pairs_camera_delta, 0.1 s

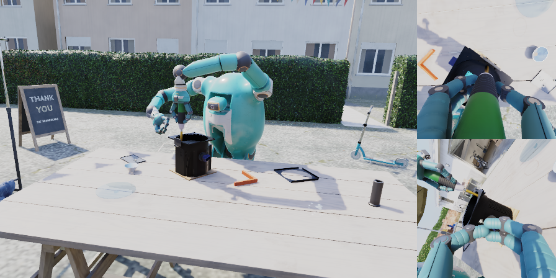R -250 -58 1680, 48 51 -72, -59 79 17, 0, tips 0 -4 128, 12 5 129, -12 5 129. L -138 -96 1465, -1 97 24, -96 -8 28, 26, tips 0 21 144, 12 -23 146, -12 -22 146. Base. Camera 587, 3 -97 -26

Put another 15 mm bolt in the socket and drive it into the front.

R: position x=+14 y=-10 z=-5 rotation rx=-6.5 ry=-0.9 rz=-0.1 thumb thumb_x=+0 thumb_y=+2 thumb_z=-1 index index_x=+0 index_y=-1 index_z=-1 middle middle_x=+0 middle_y=-2 middle_z=-1 | L: position x=+0 y=+1 z=+0 rotation rx=+0.0 ry=+0.0 rz=-0.1 grip=-15 thumb thumb_x=+0 thumb_y=-19 thumb_z=-8 index index_x=+0 index_y=+18 index_z=-6 middle middle_x=+0 middle_y=+15 middle_z=-5 | base forward=+0 left=+0 turn_left=+0.0
